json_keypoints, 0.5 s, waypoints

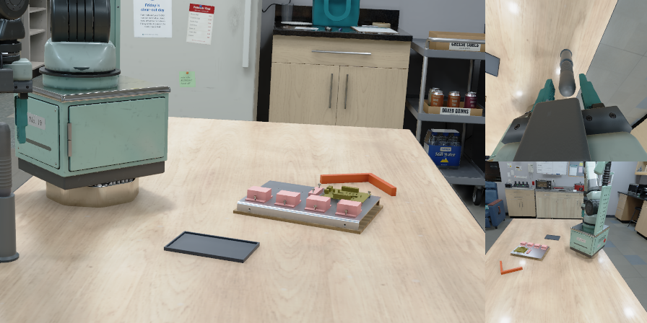R 236 -317 210, 0 0 -100, -35 -94 0, 50. Camera 1439 -890 502, -71 66 -24, 67 74 4
{"arm": {"points": [236.2, -317.4, 329.8, 248.2, -284.2, 209.9, 224.0, -349.9, 209.7]}}

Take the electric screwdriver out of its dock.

{"arm": {"points": [235.9, -318.1, 293.1, 241.1, -303.8, 173.1, 230.7, -332.1, 173.0]}}
